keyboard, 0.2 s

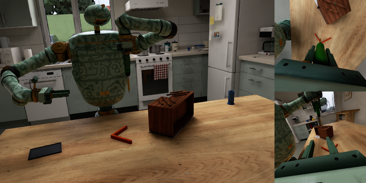R -371 274 993, 98 5 21, 21 0 -98, 40. L -62 167 1051, -1 100 -1, 20 0 -98, 35. Base. Camera 538, -2 28 96, 100 7 0

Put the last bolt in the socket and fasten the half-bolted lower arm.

L> d41 f5 w6 x10
